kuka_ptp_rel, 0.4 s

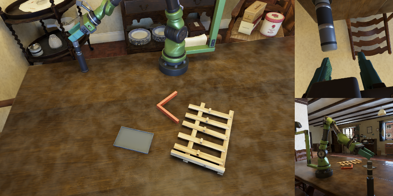R joints 52 11 -53 123 110 29 51, -40 -503 997, 10 -87 -49, 99 11 0, 52. Camera 884 -242 1508, -66 6 -74, 14 99 -4

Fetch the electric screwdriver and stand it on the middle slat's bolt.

PTP_REL {A1 1.06, A2 12.77, A3 -1.75, A4 0.67, A5 15.80, A6 11.03, A7 -11.45}
